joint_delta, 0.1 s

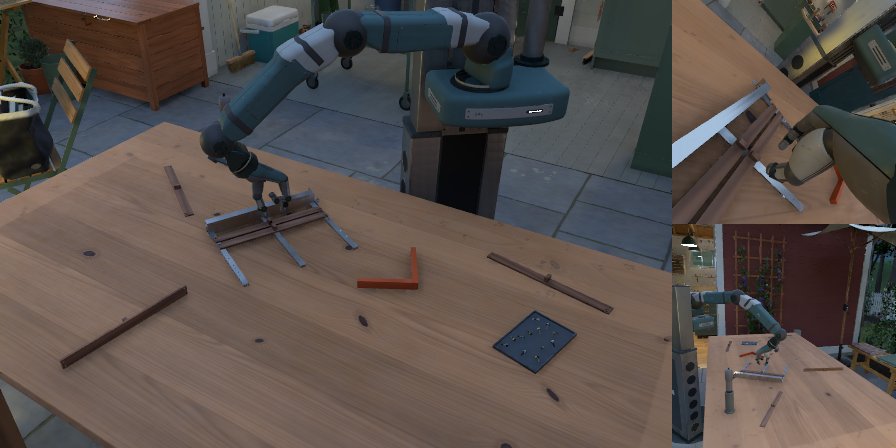R joints 78 76 55 88 165, 162 -509 73, 14 6 -99, -40 92 0, 14, tips 15 26 124, 15 67 125, 6 43 74. Torso joints 711. Base. Camera 1445 -498 880, -83 9 -55, 11 99 -1

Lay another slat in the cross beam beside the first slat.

R502509490501498497t500503499i501497499m500500500 B500500500
